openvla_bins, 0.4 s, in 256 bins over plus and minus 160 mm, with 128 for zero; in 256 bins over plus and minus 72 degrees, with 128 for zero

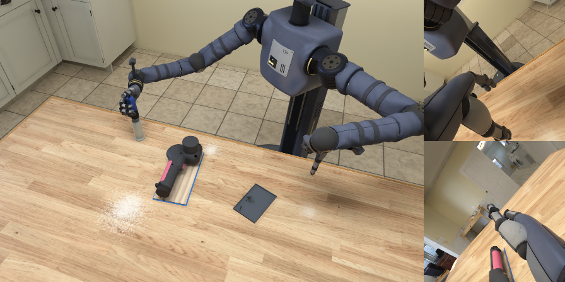R -279 -139 1290, 67 53 -52, -74 47 -48, 0, tips 65 95 80, 23 82 106, 5 87 114, -13 80 106, -32 70 92. L 351 66 1124, -4 71 71, -28 67 -68, 85, tips 15 3 125, 24 -97 126, 7 -97 125, -10 -40 66, -21 -39 60. Base. Camera 1016, 0 -71 -70

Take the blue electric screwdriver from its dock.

128 129 127 128 128 128 0 128 128 129 127 117 122 128 116 121 129 117 121 129 119 122 128 128 128 128 128 128 227 128 128 128 128 128 128 128 128 128 128 128 128 128 128 128 128 128 128
